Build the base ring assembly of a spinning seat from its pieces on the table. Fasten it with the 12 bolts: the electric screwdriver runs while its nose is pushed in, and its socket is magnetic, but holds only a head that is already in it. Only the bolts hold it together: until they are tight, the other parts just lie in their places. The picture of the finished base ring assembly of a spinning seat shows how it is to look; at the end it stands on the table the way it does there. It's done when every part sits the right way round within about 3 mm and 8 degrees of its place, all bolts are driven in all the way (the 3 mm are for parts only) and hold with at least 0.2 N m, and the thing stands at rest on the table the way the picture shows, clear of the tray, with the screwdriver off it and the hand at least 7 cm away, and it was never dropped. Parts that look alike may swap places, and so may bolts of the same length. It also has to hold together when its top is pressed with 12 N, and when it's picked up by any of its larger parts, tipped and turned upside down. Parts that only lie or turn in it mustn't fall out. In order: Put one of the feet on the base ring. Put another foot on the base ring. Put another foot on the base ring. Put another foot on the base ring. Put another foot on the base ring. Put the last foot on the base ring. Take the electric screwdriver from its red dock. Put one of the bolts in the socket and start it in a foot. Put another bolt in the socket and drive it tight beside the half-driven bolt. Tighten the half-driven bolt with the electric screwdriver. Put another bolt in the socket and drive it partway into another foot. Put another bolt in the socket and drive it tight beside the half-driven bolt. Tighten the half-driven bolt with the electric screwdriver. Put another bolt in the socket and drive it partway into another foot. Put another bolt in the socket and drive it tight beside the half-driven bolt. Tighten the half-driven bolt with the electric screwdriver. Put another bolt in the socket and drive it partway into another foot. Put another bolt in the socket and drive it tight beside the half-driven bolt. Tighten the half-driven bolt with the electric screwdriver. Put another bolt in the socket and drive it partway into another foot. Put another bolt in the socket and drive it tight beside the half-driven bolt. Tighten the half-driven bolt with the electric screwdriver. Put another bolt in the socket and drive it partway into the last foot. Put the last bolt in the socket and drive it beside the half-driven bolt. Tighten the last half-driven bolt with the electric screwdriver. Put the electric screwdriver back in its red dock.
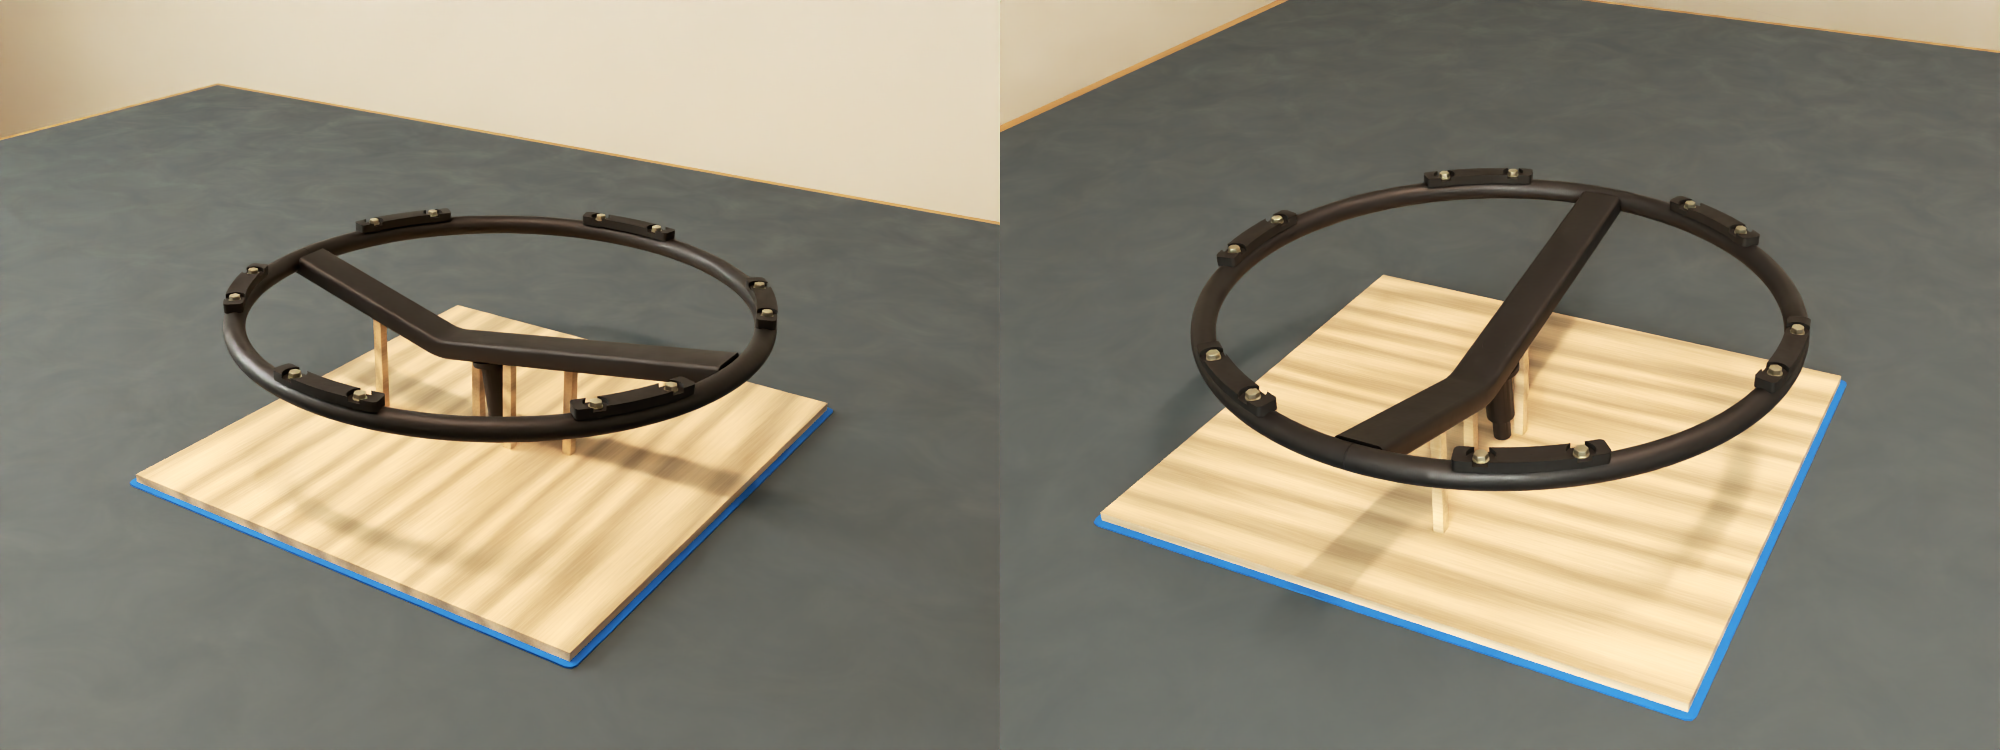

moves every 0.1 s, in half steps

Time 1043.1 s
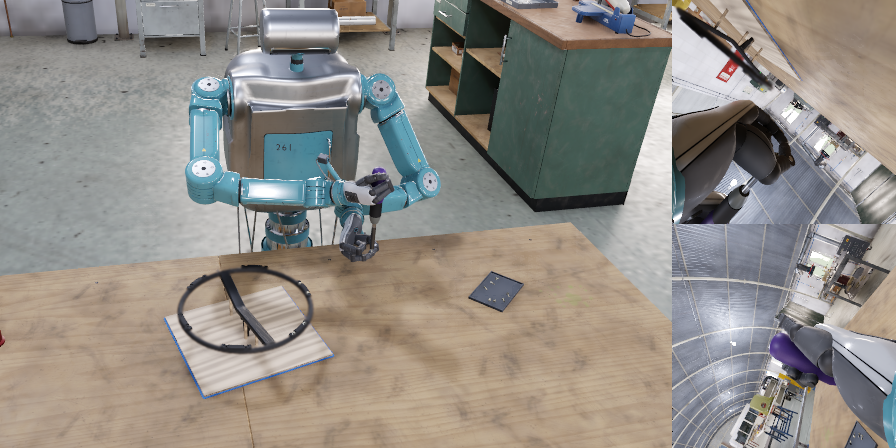C531 R547685614589460521524501403000t565596578i521530577m505527564e429704634 L536739609569496428572488569000t518458606i519447607m507455563e575739705

R498488499 L498506504t503483488i504517488
R487484495501502498500 L492510511t503479485i504519485m500500501
R471486487504506497500 L483510518i504519485m500500499
R447492476506510497500 L473510524501500503500t504480485i504518486
R427496467507514495500 L468510526503502506500i504519486
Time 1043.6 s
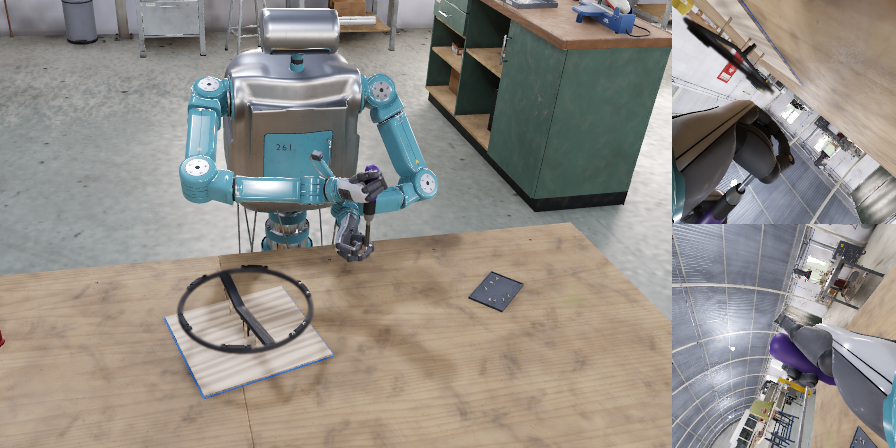C531 R541682611589458517520503402000t565596578i521530577m505527564e424704634 L532741613569497427572489569000t518456605i519448607m507455564e573741707

R411504463506516494500e431508506 L462514520507504513500t503485488i503515489m500500501
R404510464507518492500 L458516511509508521500t501497496i501503496m499501506
R400512466506520494500e423508515 L456518501513510527500t500508500i499493500
R398510470505520496500 L459520496514510533500t500510501i499491501m500500506
R397510476503520499500 L461520492518508535500m500499504
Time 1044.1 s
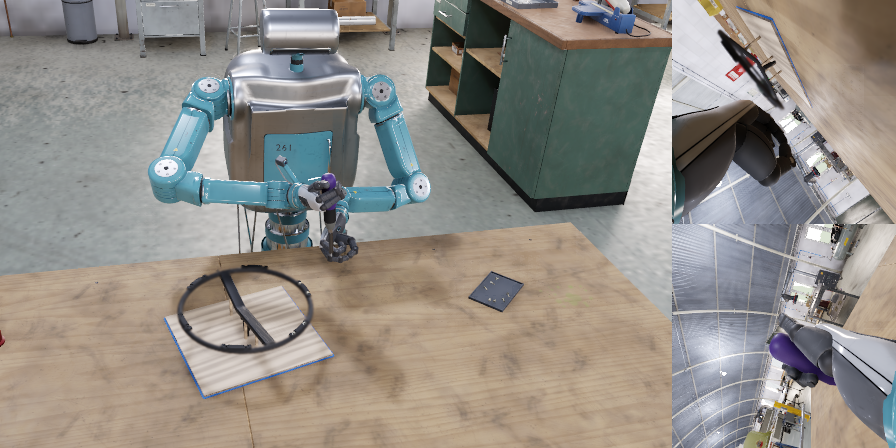C531 R515685601588452499503508400000t565596578i521530577m505527564e404706637 L521746615562517424578498563000t518462605i519443607m506456570e568743707

R399510482500520500500e422496526 L460520494518508535500i499496501m500499503
R397508489499520502500 L459520496518508535500m500500502
R395506496498520504500 L461520497520508534500m500500502
R395506505496520507500e420482543 L459518500520508534500
R398504513493520510500 L458518502520506534500m500501501
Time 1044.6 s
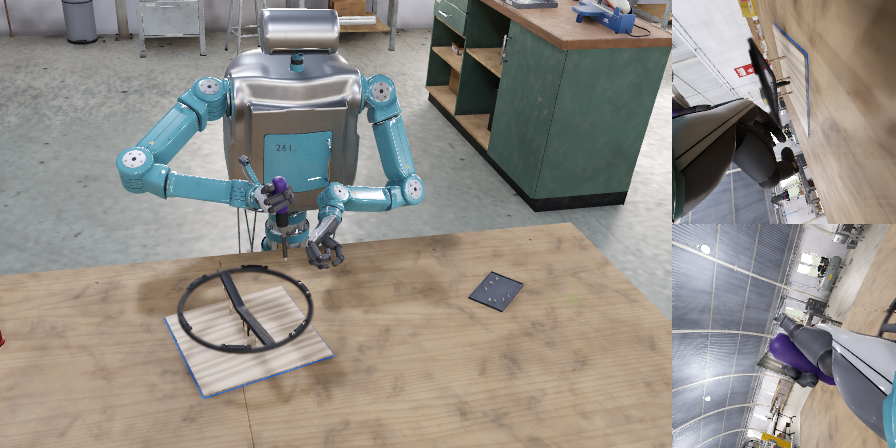C531 R487687597587455482484507402000t565596578i521530577m505527564e382704646 L510753613546548426580513558004t518467606i518439608m506456573e564744705

R409506517492518511500 L459516505520504534500
R424508518493514512500 L460514506521502532500
R448514515495510509500 L463514510523502533500e487500491
R472520510 L464512512523500533500
R491520504499502502500 L464508512524500531500
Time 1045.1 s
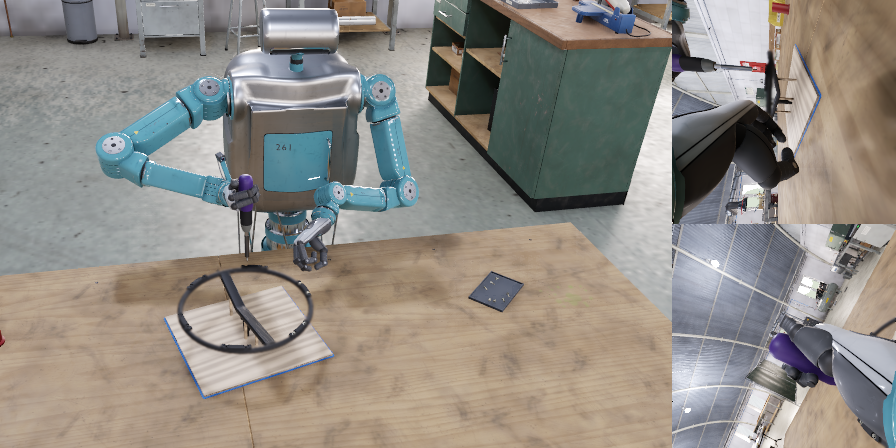C531 R469691601588460474472501404000t565596578i521530577m505527564e369700656 L498758616526573437575525561004t518467606i518439608m506457574e559745704

R497514501 L462506511524500531500
R499506502499500502500 L462504511525498529500
R500502500 L466504513525496529500
L467504514527496530500
L467504514528496529500
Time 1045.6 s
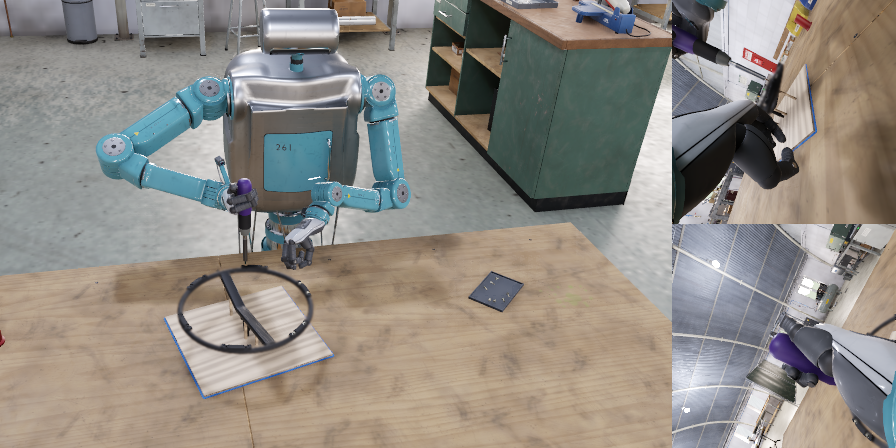C531 R469693601588460474472500404000t565596578i521530577m505527564e369701656 L488760620504590456566531569004t518467606i518439608m506457574e553746703

L467502514528494529500
L467500514526492528500
L467502514527492526500e488496489
L469502515530492525500e498492483
L472500514530492525500
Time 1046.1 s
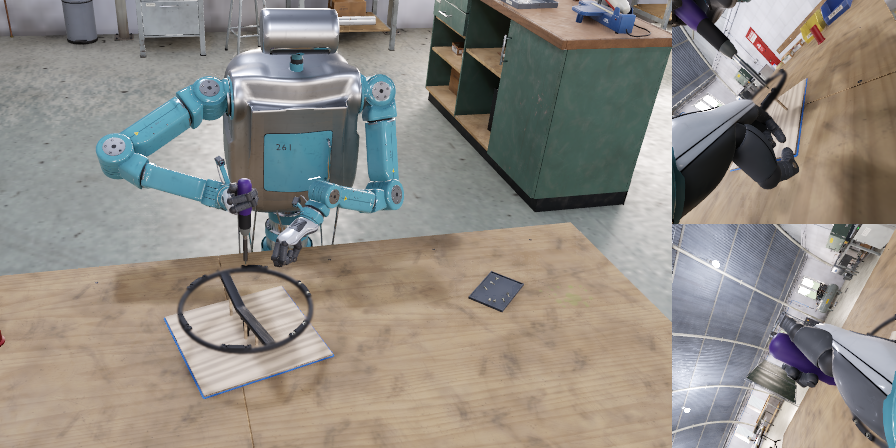C531 R469693601588460474472500404000t565596578i521530577m505527564e369701656 L478761625482596480553527580004t518467606i518439608m506457574e549746701

L472498514530490525500e498494487
L474498515530490525500
L477496513529488522500e497496489
L477496513529488522500e500494487
L477494513529488522500
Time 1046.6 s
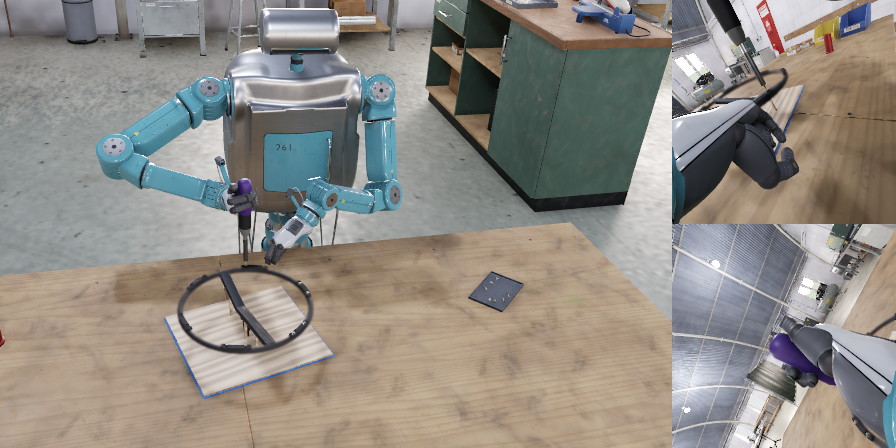C531 R469693601588460474472500404000t565596578i521530577m505527564e369701656 L470760629461592503540514591004t518467606i518439608m506457574e548745697

L480492512532486522500e497494489
L480492512532486522500e499492488
L482494508531486519500
L481492506531486519500e498494487
L482494504531484519500
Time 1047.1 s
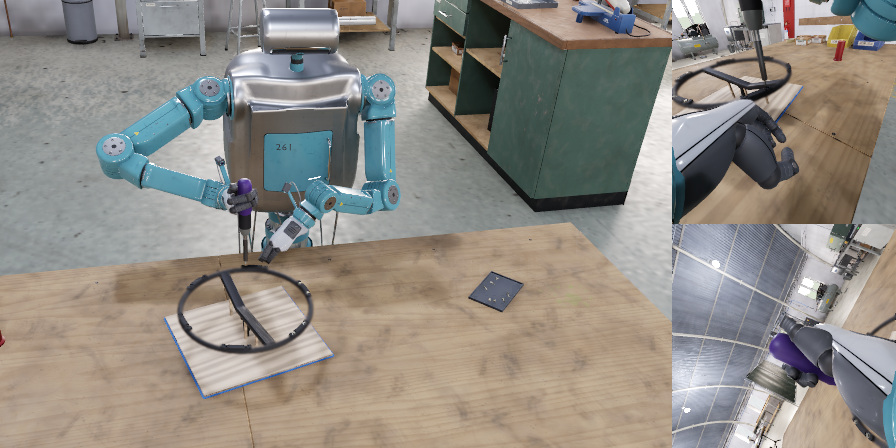C531 R469693601588460474472500404000t565596578i521530577m505527564e369701656 L464757632443579521527494596004t518467606i518439608m506457574e546743695

L485494503531484519500e491498495
L484494505532484517500e495496493
L484492500532482517500e499494490
L485494499532482517500
L486492497530482516500e489498494
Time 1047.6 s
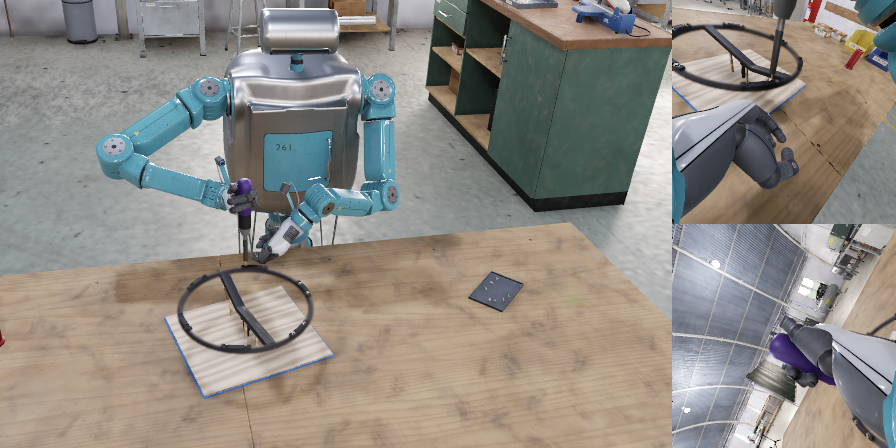C531 R469693601588460474472500404000t565596578i521530577m505527564e369701656 L459755633427560531515469594004t518467606i518439608m506457574e544742693

L488492496531482514500e499494490
L489492494531482514500
L488494493531482514500
L488494493531480514500e490498497
L490494493532480513500e503492490
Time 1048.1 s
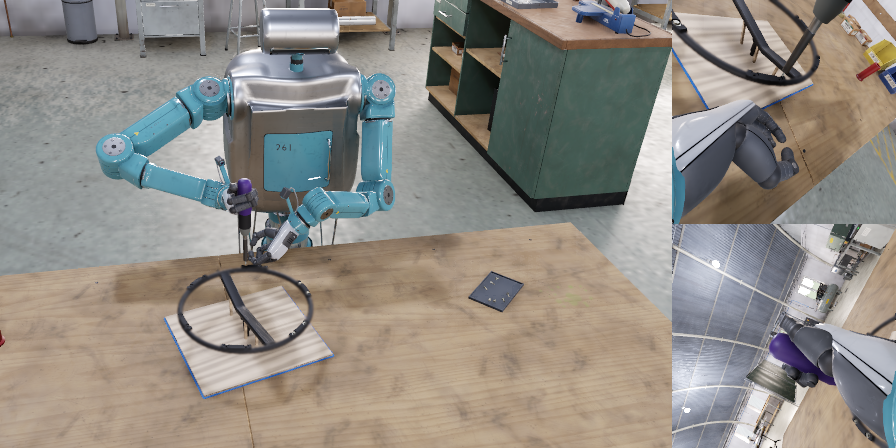C531 R469693601588460474472500404000t565596578i521530577m505527564e369701656 L455752631414540532505445583004t518467606i518439608m506457574e542742692

L492494489532480513500e505490487
L492494489532480513500e505492487
L491492486530480512500
L492494485530478512500e500492491
L492494485530478512500e504490488
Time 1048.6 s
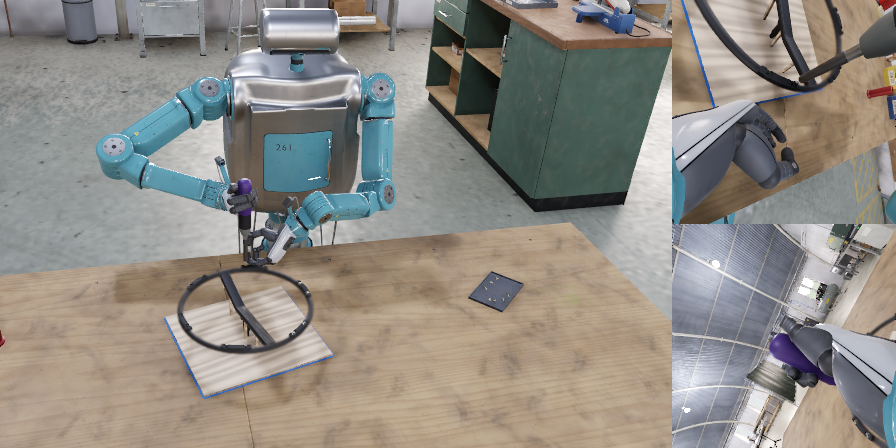C531 R469693601588460474472500404000t565596578i521530577m505527564e369701656 L453750627405521523499423564004t518467606i518439608m506457574e542740689

L495496484530478512500e508490486
L498496483532478513500e506492489
L498498483528480511500
L500498484525482509500e498496495
L497498489517488507500e505494491
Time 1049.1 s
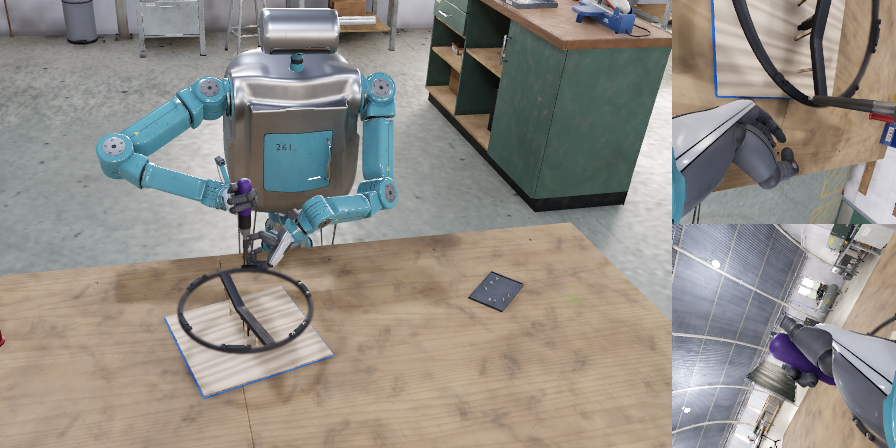C531 R469693601588460474472500404000t565596578i521530577m505527564e369701656 L452748622401506508498409541004t518467606i518439608m506457574e543738686

L498498492512492504500
hold
L500498500502498501500e505496498
hold
hold
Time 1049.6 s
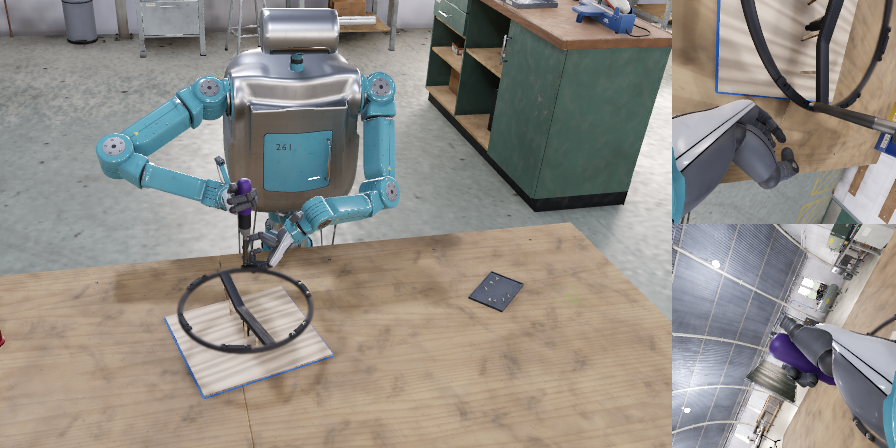C531 R469693601588460474472500404000t565596578i521530577m505527564e369701656 L452748621400503505499407536004t518467606i518439608m506457574e544736685

hold
hold
hold
hold
hold
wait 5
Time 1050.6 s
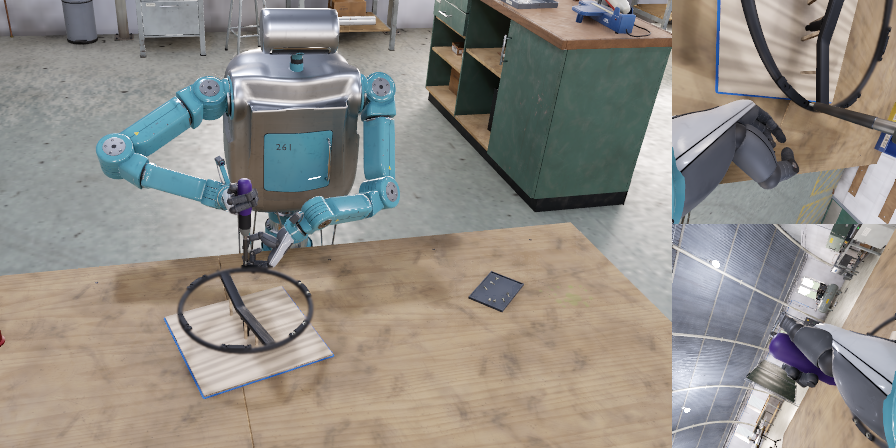C531 R469693601588460474472500404000t565596578i521530577m505527564e369701656 L452748621400503505499407536004t518467606i518439608m506457574e544737685

hold
L500500500
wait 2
L500500500
R502502501
R502506501
R501510503
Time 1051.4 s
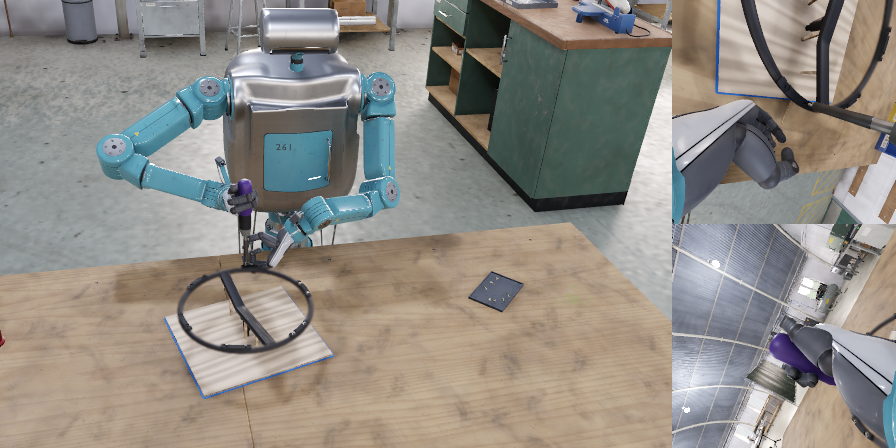C531 R469694601588460474472500404000t565596578i521530577m505527564e369701656 L452748621400503505499407536004t518467606i518439608m506457574e544736685

R501508503
R502504501
R501502498
R499502497
R499502497
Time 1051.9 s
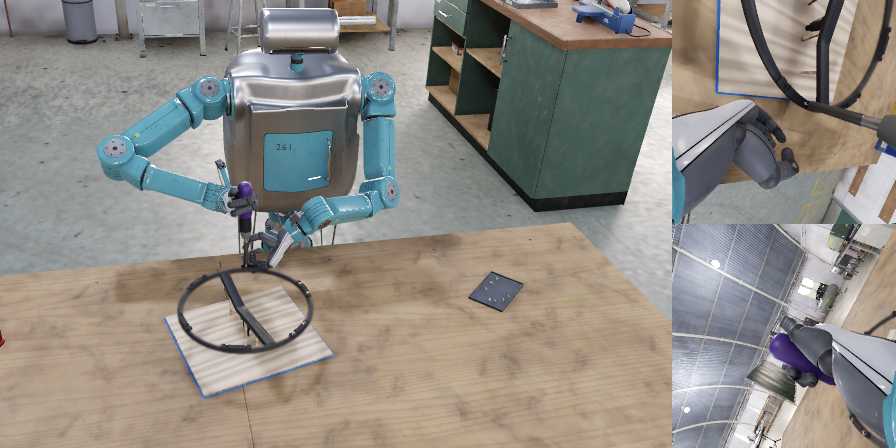C531 R469695601588460474472500404000t565596578i521530577m505527564e369702656 L452748621400503505499407536004t518467606i518439608m506457574e544736685

R500502500
R500504500
hold
R500498500
hold
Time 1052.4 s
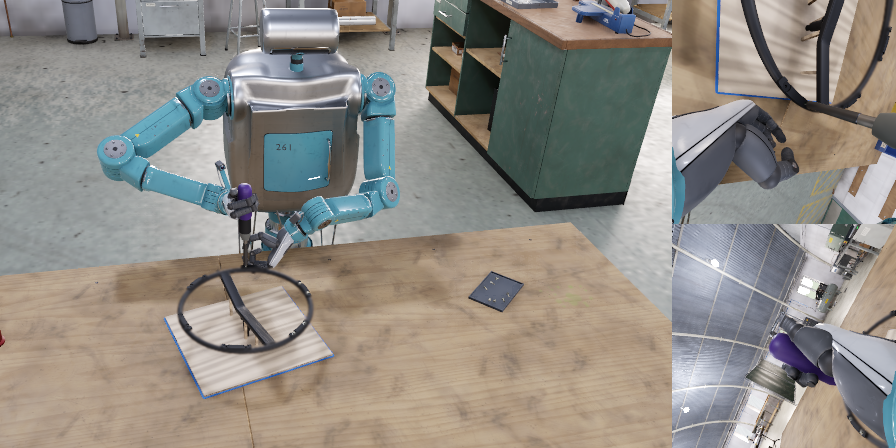C531 R469696601588460474472500404000t565596578i521530577m505527564e369702657 L452748621400503505499407536004t518467606i518439608m506457574e544737685

hold
hold
hold
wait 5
R500496500
R500492500
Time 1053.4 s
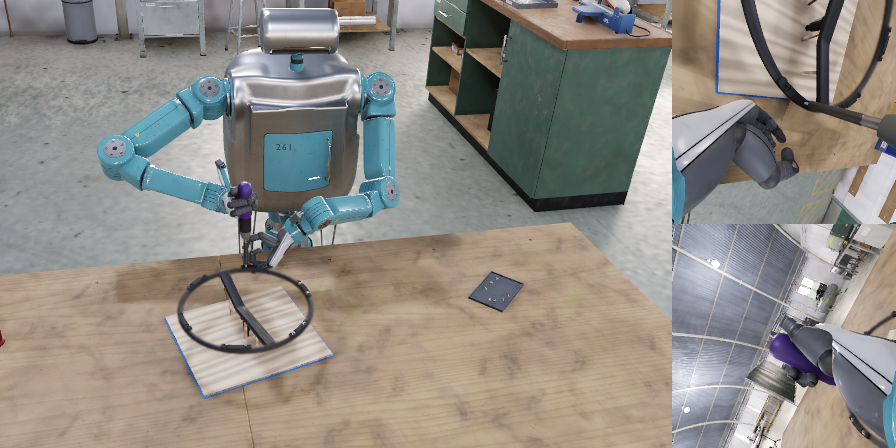C531 R469695601588460474472500404000t565596578i521530577m505527564e369702657 L452748621400503505499407536004t518467606i518439608m506457574e544737685

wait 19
R502500501
hold
R502502501
R500502500
R499504502
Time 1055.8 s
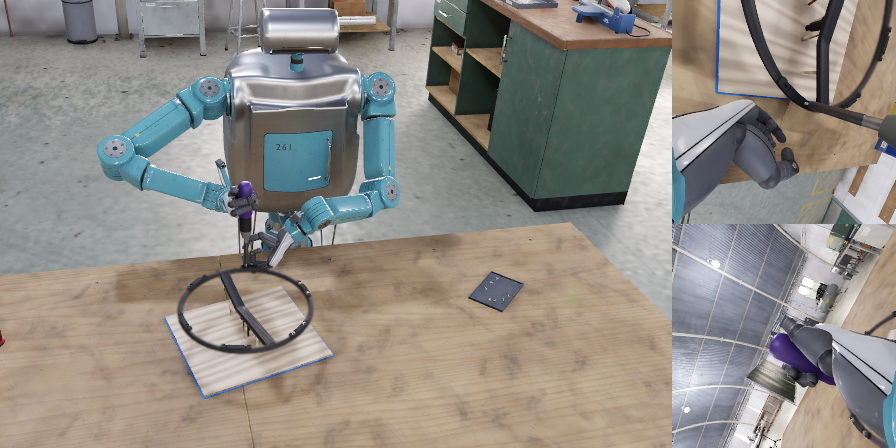C531 R469695601588460474472500404000t565596578i521530577m505527564e370702656 L452748621400503505499407536004t518467606i518439608m506457574e544736685

hold
R500502500
R500498500
R500498500
hold
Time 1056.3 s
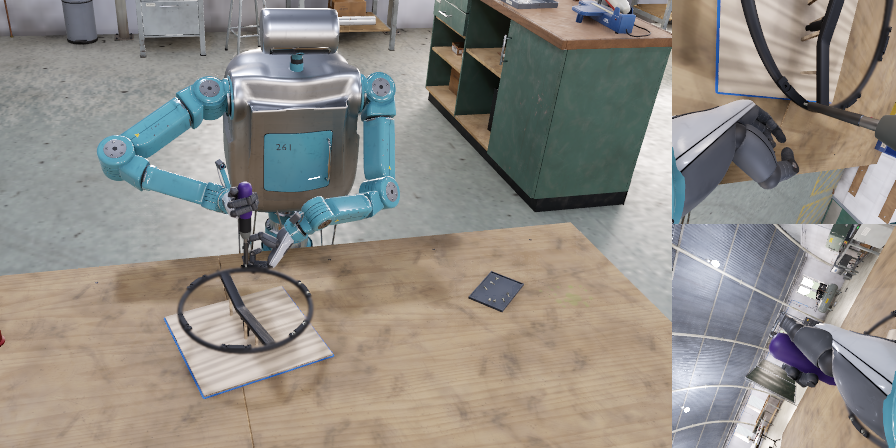C531 R469695601588460474472500404000t565596578i521530577m505527564e369702657 L452748621400503505499407536004t518467606i518439608m506457574e544737685

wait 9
R500498500
R500494500
R500492500
hold
hold
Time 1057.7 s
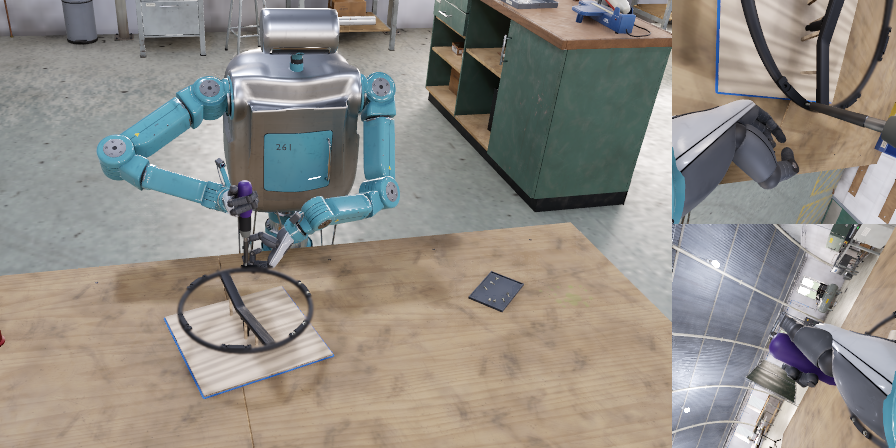C531 R469694601588460474472500404000t565596578i521530577m505527564e369702657 L452748621400503505499407536004t518467606i518439608m506457574e544736685

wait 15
R500500500
hold
R501502498
R503502499
R502502501
R500502500
R500502500
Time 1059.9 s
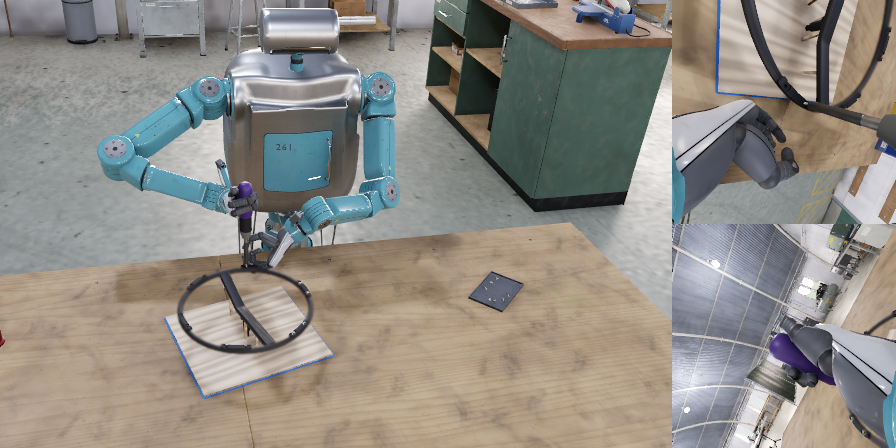C531 R469695601588460474472500404000t565596578i521530577m505527564e370702657 L452748621400503505499407536004t518467606i518439608m506457574e544736685

R500502500
R500498500
hold
hold
hold
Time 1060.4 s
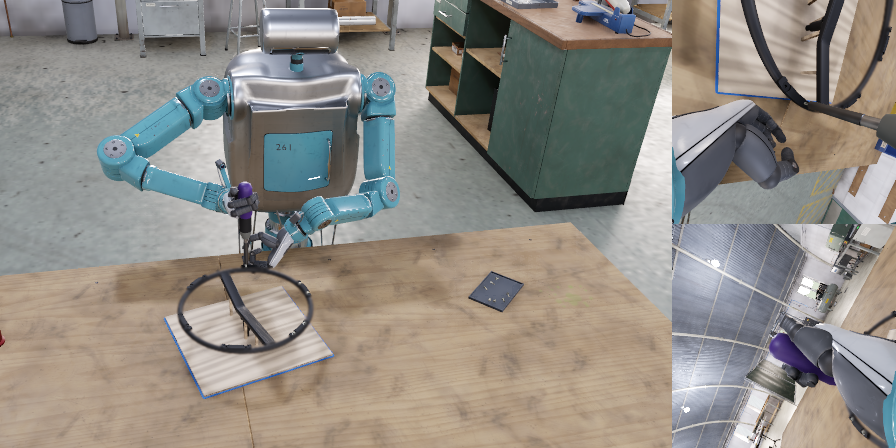C531 R469695601588460474472500404000t565596578i521530577m505527564e369702657 L452748621400503505499407536004t518467606i518439608m506457574e544737685

hold
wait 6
R502496501
R502494501
R499494502
hold
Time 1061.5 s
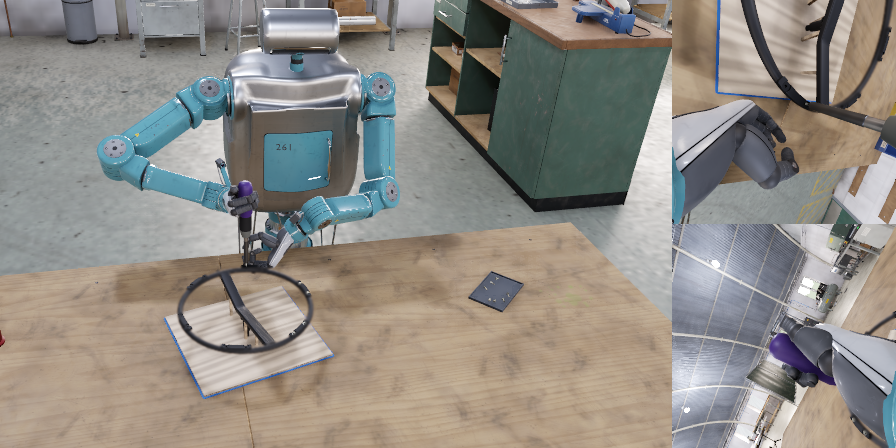C531 R469694601588460474472500404000t565596578i521530577m505527564e369702657 L452748621400503505499407536004t518467606i518439608m506457574e544736685

R500498500
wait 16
R500494500
R502488501
R502488501
hold
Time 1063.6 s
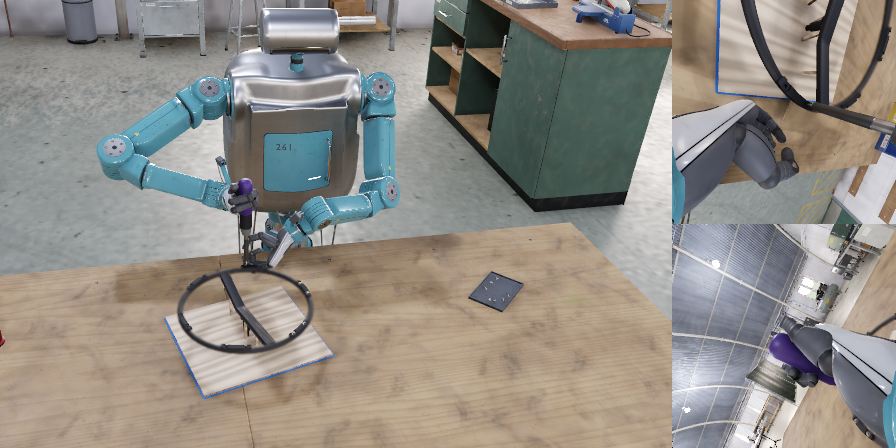C531 R470693601588460474472500404000t565596578i521530577m505527564e369702656 L452748621400503505499407536004t518467606i518439608m506457574e544736685

hold
hold
hold
hold
hold
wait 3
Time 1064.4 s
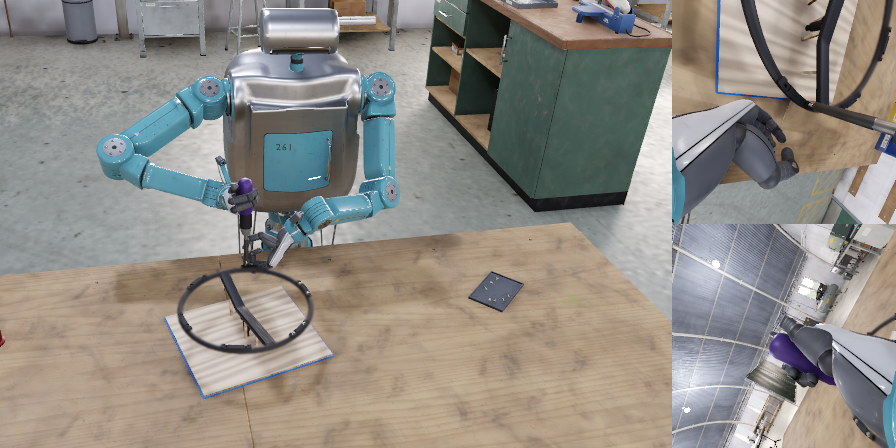C531 R469693601588460474472500404000t565596578i521530577m505527564e369702656 L452748621400503505499407536004t518467606i518439608m506457574e544736685

hold
hold
hold
hold
hold
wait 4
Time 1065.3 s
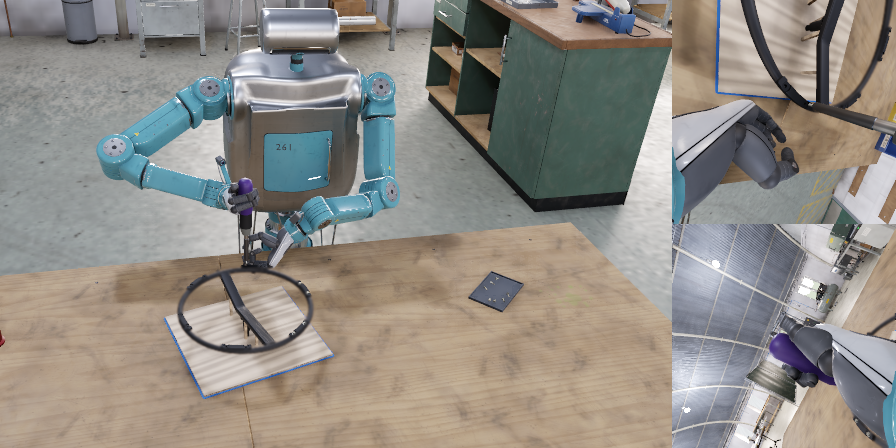C531 R469693601588460474472500404000t565596578i521530577m505527564e369702656 L452748621400503505499407536004t518467606i518439608m506457574e544736685

hold
R500500500
R500504500
R500510500
R500510500
R500506500
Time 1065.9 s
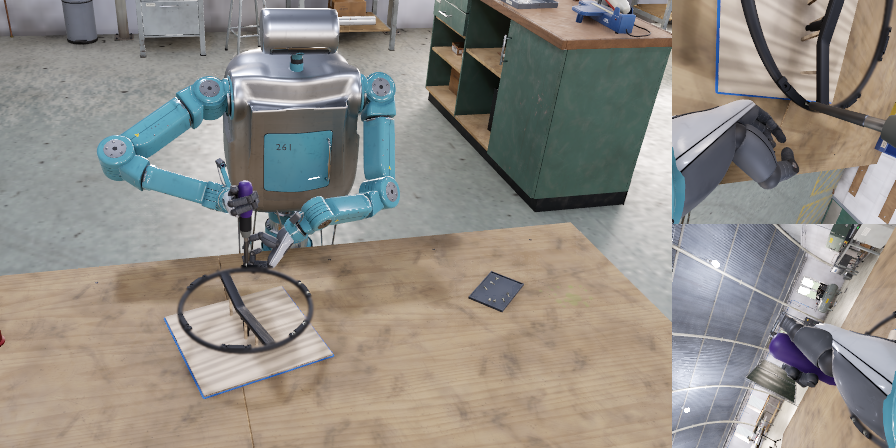C531 R469695601588460474472500404000t565596578i521530577m505527564e369702657 L452748621400503505499407536004t518467606i518439608m506457574e544737685

R500502500
R500502500
R500502500
R500502500
R500502500
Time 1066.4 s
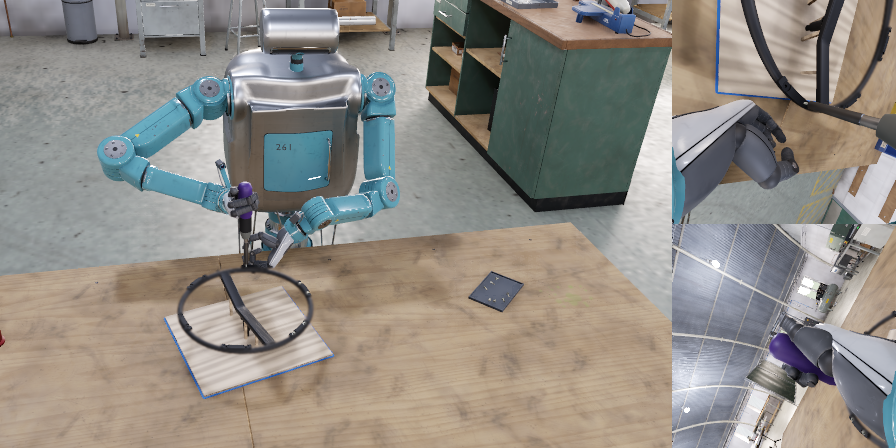C531 R469695601588460474472500404000t565596578i521530577m505527564e370703657 L452748621400503505499407537004t518467606i518439608m506457574e544736685

R500498500
hold
R500498500
hold
hold
hold
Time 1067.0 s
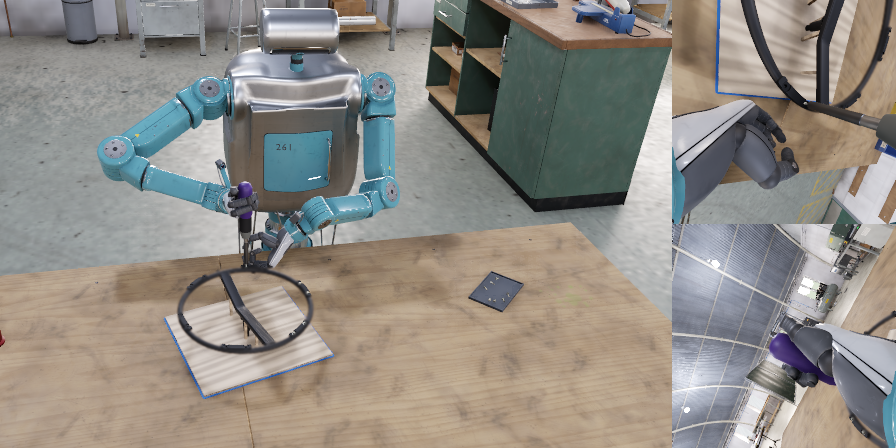C531 R469695601588460474472500404000t565596578i521530577m505527564e369703657 L452748621400503505499407536004t518467606i518439608m506457574e544737685

hold
hold
hold
hold
hold
R500494500
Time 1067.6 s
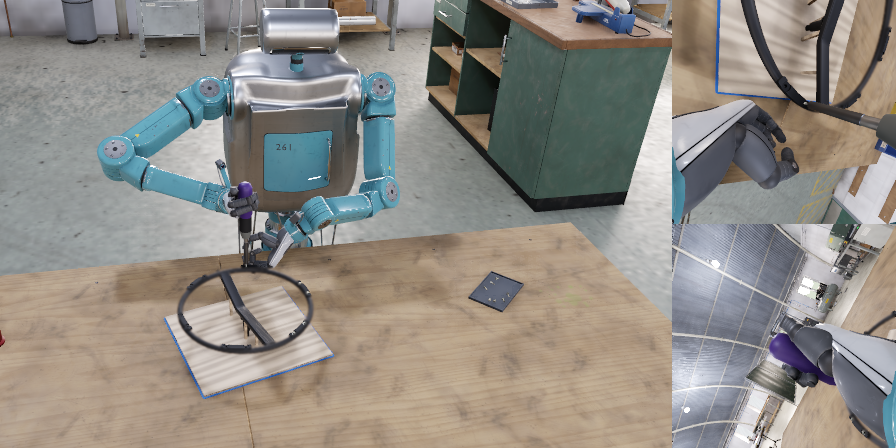C531 R469695601588460474472500404000t565596578i521530577m505527564e370703657 L452748621400503505499407536004t518467606i518439608m506457574e544736685

R501492498
hold
hold
hold
hold
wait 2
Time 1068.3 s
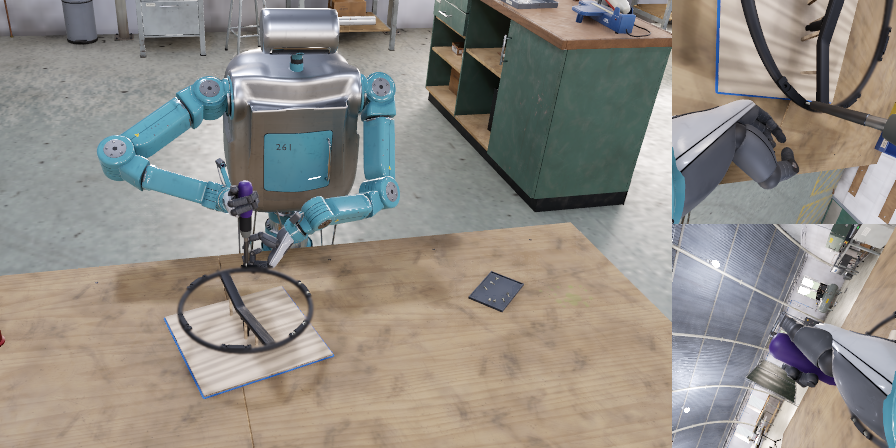C531 R469694601588460474472500404000t565596578i521530577m505527564e369702657 L452748621400503505499407536004t518467606i518439608m506457574e544736685

hold
hold
hold
hold
hold
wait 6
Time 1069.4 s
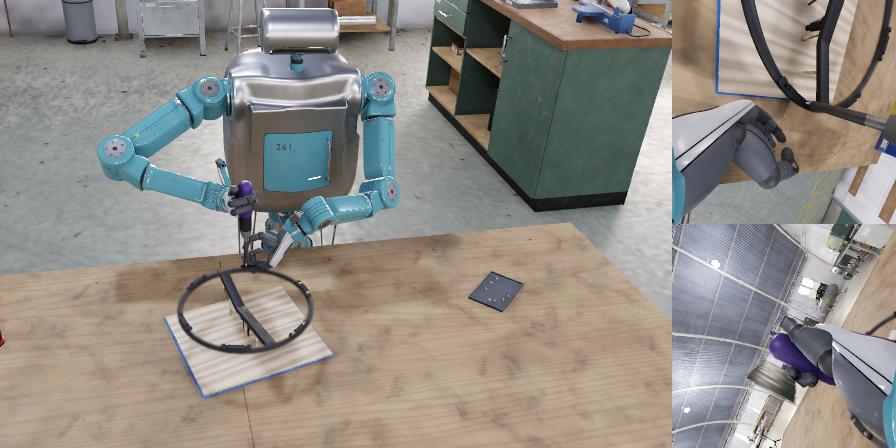C531 R469694601588460474472500404000t565596578i521530577m505527564e369702657 L452748621400503505499407536004t518467606i518439608m506457574e544736685

hold
R501502503
hold
R501502503
R500502500
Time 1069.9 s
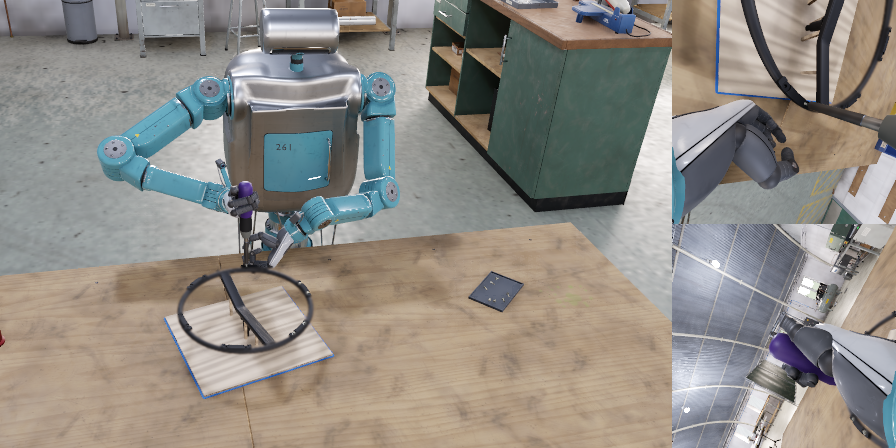C531 R469695601588460474472500404000t565596578i521530577m505527564e370703657 L452748621400503505499407536004t518467606i518439608m506457574e544736685

hold
R500502500
R500502500
R500498500
hold
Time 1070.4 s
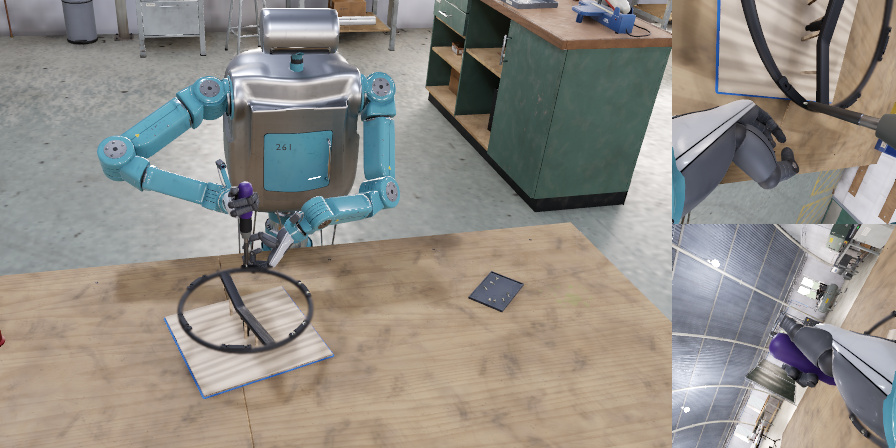C531 R469695601588460474472500404000t565596578i521530577m505527564e370703657 L452748621400503505499407536004t518467606i518439608m506457574e544736685

hold
hold
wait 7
R500496500
R502492501
hold
